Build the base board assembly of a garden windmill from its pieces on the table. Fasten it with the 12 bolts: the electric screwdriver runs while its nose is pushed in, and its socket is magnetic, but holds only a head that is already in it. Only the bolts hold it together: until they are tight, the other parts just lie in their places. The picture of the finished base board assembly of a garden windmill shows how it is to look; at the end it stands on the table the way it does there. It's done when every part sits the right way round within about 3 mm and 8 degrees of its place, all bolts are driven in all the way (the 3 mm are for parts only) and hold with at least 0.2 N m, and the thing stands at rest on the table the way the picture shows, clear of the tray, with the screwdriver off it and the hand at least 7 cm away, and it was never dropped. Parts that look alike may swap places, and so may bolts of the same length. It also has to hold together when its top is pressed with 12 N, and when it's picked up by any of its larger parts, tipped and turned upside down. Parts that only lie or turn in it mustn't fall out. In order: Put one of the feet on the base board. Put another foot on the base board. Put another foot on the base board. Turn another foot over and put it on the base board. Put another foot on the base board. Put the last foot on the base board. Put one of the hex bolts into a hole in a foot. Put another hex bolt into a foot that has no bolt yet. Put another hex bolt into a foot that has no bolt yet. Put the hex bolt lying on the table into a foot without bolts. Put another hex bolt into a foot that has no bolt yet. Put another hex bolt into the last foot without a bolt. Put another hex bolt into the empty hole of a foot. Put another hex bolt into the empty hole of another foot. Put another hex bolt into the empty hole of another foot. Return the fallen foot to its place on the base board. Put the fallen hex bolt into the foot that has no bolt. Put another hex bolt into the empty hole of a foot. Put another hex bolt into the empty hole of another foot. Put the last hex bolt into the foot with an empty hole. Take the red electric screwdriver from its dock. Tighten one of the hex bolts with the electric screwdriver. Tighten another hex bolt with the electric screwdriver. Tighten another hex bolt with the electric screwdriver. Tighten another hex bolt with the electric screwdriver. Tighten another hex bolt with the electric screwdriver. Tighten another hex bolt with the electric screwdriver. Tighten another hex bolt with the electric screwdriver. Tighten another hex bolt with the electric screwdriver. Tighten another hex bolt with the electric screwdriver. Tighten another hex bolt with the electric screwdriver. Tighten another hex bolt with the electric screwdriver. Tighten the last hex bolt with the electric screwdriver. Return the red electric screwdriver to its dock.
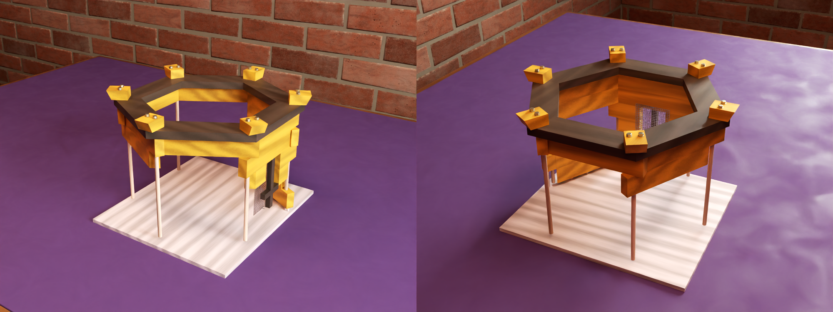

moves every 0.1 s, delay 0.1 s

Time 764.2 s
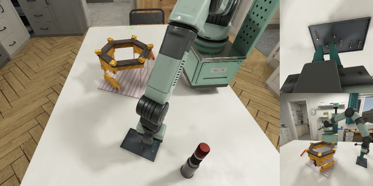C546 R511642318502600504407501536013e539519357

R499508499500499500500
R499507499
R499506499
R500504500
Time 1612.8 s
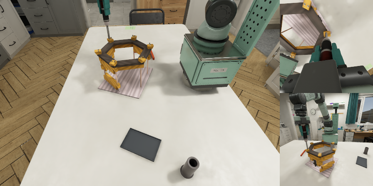C546 R457562451500600499425501566030e534479442

R500505500
hold
hold
R500505500
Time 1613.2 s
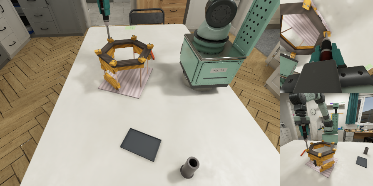C546 R457563451500600499425501566030e534479442

hold
hold
hold
R500505500
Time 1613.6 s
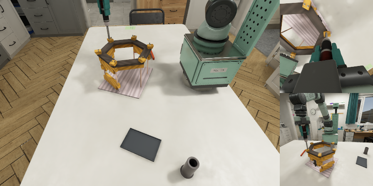C546 R457563451500600499425501566030e534479442

hold
hold
hold
R500505500
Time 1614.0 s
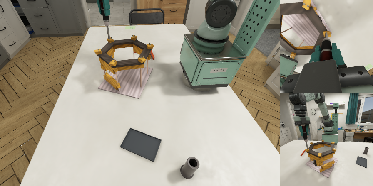C546 R457563451500600499425501566030e534479442

hold
hold
hold
R500505500
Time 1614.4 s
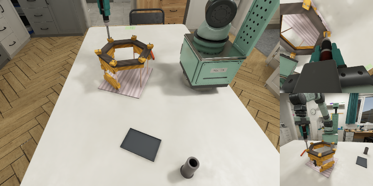C546 R457563451500600499425501566030e534480442

hold
hold
hold
R500505500
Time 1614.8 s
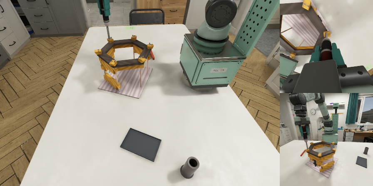C546 R457563451500600499425501566030e534480442

hold
hold
hold
R500505500
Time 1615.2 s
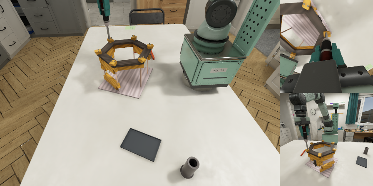C546 R457563451500600499425501566030e534480442

hold
hold
hold
hold
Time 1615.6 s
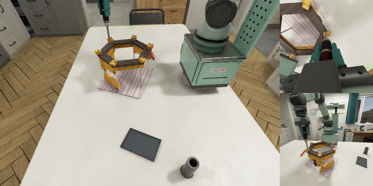C546 R457563451500600499425501566030e534480442

R500505500
hold
hold
hold
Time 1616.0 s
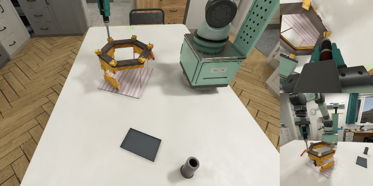C546 R457564451500600499425501566030e534480442

hold
hold
R500505500
hold
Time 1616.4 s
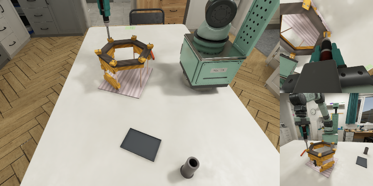C546 R457564451500600499425501566030e534480442

hold
hold
hold
hold
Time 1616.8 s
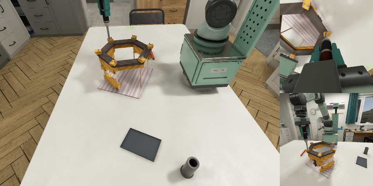C546 R457564451500600499425501566030e534480442

hold
hold
hold
R501503500
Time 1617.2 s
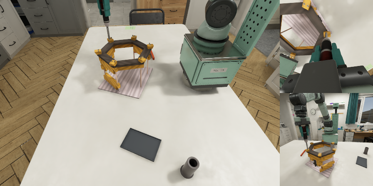C546 R457564451500600499425501566030e534480442

R501501500
R500500500500499500500
R500500500500497500500
R500500501
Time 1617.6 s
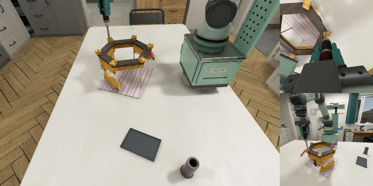C546 R457563451500600499425500566030e534479442

R500499501500498500500
R500498500
R500496500
hold
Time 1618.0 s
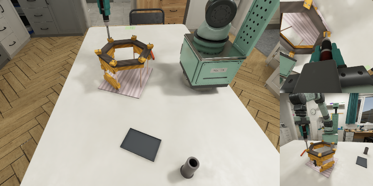C546 R457563451500600499423501563030e534479442

hold
R500499500500499500500
hold
hold
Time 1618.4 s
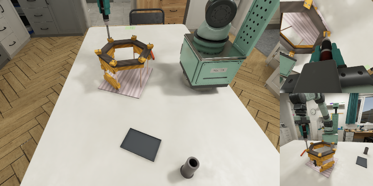C546 R457562451500600499422501563030e534479442

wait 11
R500497500
R500493500
R502491501500501500500
R505493504500504500500
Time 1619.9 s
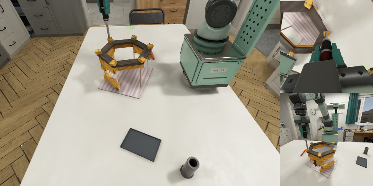C546 R457561451500600499422501563030e535479442

R507496505500505500500
R506499504
R503501503
hold
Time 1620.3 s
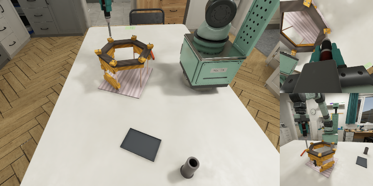C546 R459559453500600499425500566030e537477442

R500500500
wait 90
R500500500
R500501501
R500501501
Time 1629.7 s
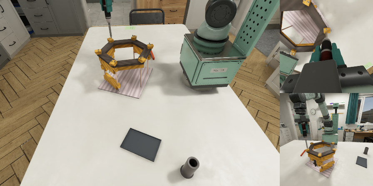C546 R460560453500600499425500566030e537477442

hold
R500500500
hold
R500501500
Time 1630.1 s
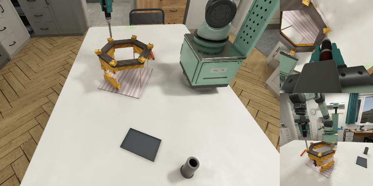C546 R460560453500600499425500566030e537478443

hold
R500500500
R500500500
hold
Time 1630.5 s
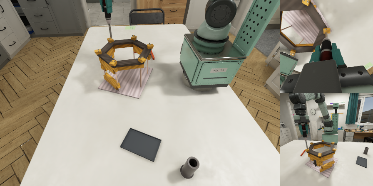C546 R460561453500600499425501566030e537478443

hold
hold
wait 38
R499499499
hold
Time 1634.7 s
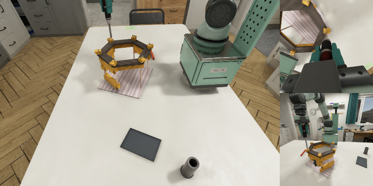C546 R460561453500600499425501566030e537478443

hold
hold
R500499500500500501500
hold
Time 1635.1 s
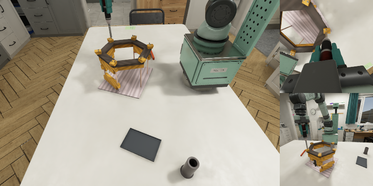C546 R459561453500600499425501566030e536478443

hold
hold
hold
hold
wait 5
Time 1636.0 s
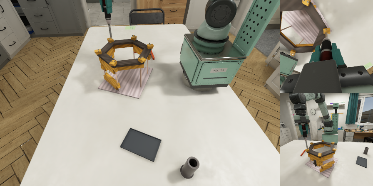C546 R460561453500600499425500566030e537478442

hold
hold
hold
hold
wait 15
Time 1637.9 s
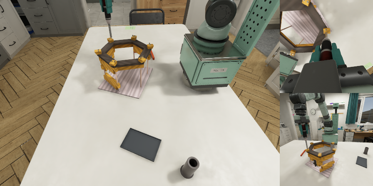C546 R460561453500600499425500566030e537478442

hold
hold
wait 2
R500500500
R500503500
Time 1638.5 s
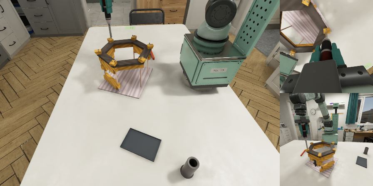C546 R460561453500600499425500566030e537478442

R500505500
R499506500
hold
R500504500
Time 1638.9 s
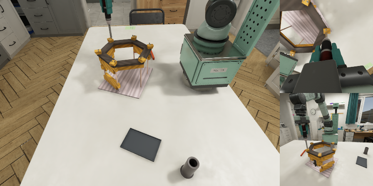C546 R459562453500600499425501566030e536478443

hold
R500505500
hold
hold
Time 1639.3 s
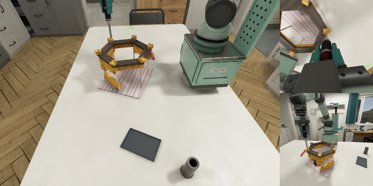C546 R460562453500600499425500566030e536478443

hold
R500505500
hold
hold
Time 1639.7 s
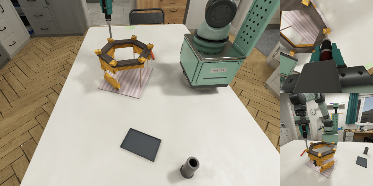C546 R460562453500600499425500566030e536478443

hold
R500505500
hold
hold
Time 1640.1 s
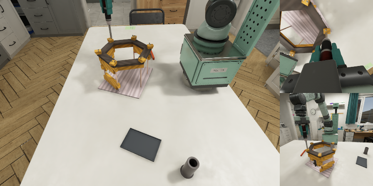C546 R460562453500600499425500566030e536478443

R499505500
hold
R500505500
hold
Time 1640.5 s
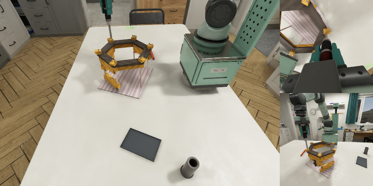C546 R459563453500600499425501566030e536478443

hold
hold
R500505500
hold
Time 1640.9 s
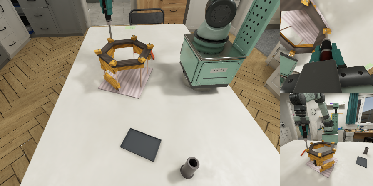C546 R460563453500600499425500566030e536478443

hold
R500505500
hold
hold
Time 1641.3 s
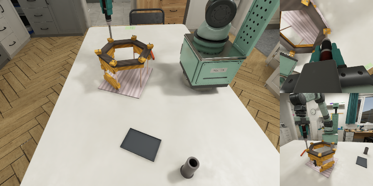C546 R460563453500600499425500566030e536478443

R499505500
hold
R500505500
hold
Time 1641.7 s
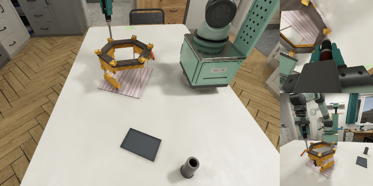C546 R459563453500600499425501566030e536478443

hold
R500505500
hold
hold
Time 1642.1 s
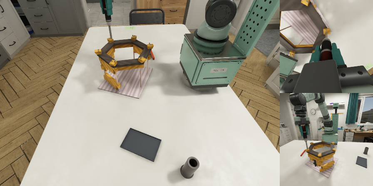C546 R460563453500600499425500566030e536478443

hold
R500505500
hold
hold
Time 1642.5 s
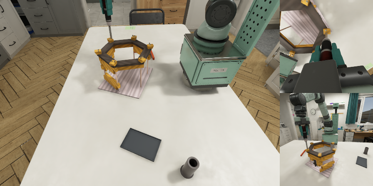C546 R460563453500600499425500566030e536478443

hold
R500505500
hold
hold
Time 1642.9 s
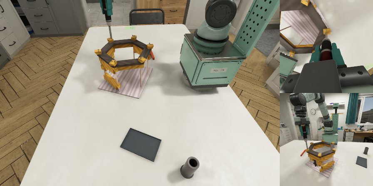C546 R460563453500600499425500566030e536478443

R500505500
hold
hold
R500505500
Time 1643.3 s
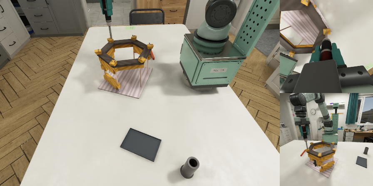C546 R460564453500600499425500566030e536478443

hold
hold
hold
hold
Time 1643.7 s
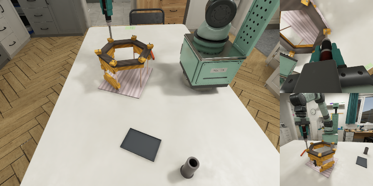C546 R460564453500600499425500566030e536478443

hold
hold
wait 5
R500503500
R500501500
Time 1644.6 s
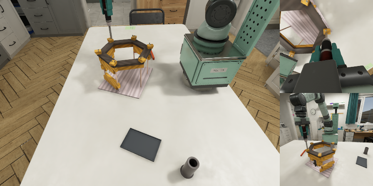C546 R460564453500600499425500566030e536478443

R500500500500499501500
R500499500500497501500
R499499500
R499499500500498500500
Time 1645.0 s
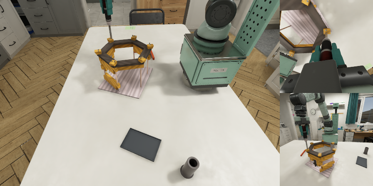C546 R460563453500600499424500565030e536478443

R499497500
R500496500500499501500
hold
R499497500
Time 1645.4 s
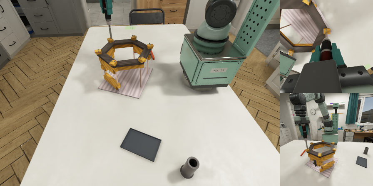C546 R460562453499600499422500563030e537478443

hold
hold
hold
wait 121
R501497500
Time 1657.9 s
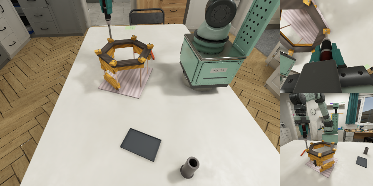C546 R459562453499600499422500563030e536478443

R502491500
R508487501
R518486504500501499500
R529488507500502499500
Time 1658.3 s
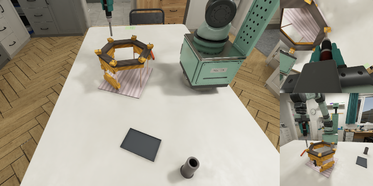C546 R462558453499600499422500563030e538476442

R536492509500503500500
R539495509
R538500508500502500500
R533504506
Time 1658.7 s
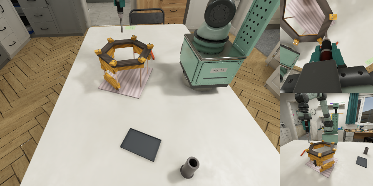C546 R478555457499600499425500566030e551469441

R528505506
R521506504
R513507503
R506506501
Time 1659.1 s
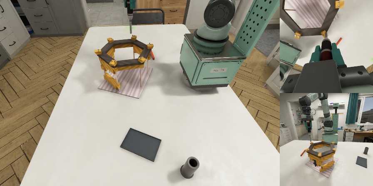C546 R489558459499600500425500567030e560465439

hold
hold
hold
hold
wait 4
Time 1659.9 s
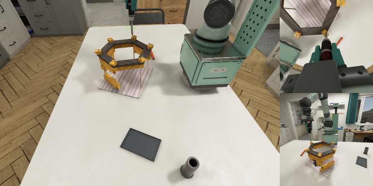C546 R490559459499600500425500567030e560465439

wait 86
R501500500
R501501500
R501501500
R501501500
hold
